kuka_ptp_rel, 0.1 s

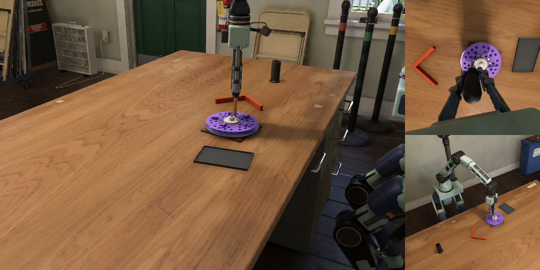R joints -25 39 -2 83 2 58 -3, 552 229 142, 0 0 -100, -43 91 0, 32. Torso joints 306. Base. Camera 110 1312 509, 42 -81 -42, -89 -46 1

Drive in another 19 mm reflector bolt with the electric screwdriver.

PTP_REL {A1 0.00, A2 -0.13, A3 0.00, A4 -0.05, A5 -0.01, A6 0.18, A7 0.01}
GRIP(0.0)
